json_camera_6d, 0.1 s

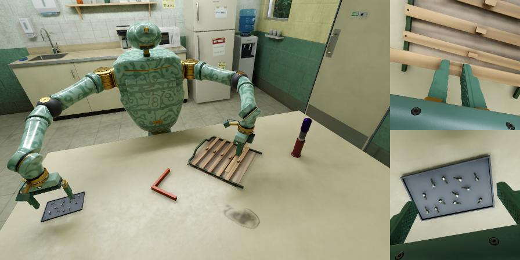R -563 281 747, 4 83 56, -94 22 -26, 110. L 208 102 880, -7 82 56, 54 -44 72, 17. Base. Camera 692, -3 -83 -55
{"right": {"position": [-0.563, 0.281, 0.747], "rotation": [0.341, 0.513, -0.787, -0.939, 0.219, -0.265], "gripper": 0.110}, "left": {"position": [0.208, 0.102, 0.880], "rotation": [-0.841, -0.354, 0.409, 0.536, -0.442, 0.719], "gripper": 0.017}, "base": [0.000, 0.000, 0.000]}

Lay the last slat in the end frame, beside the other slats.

{"right": {"position": [-0.563, 0.284, 0.747], "rotation": [0.341, 0.511, -0.789, -0.940, 0.215, -0.267], "gripper": 0.110}, "left": {"position": [0.249, 0.106, 0.889], "rotation": [-0.834, -0.290, 0.469, 0.552, -0.472, 0.688], "gripper": 0.012}, "base": [0.000, 0.000, 0.000]}
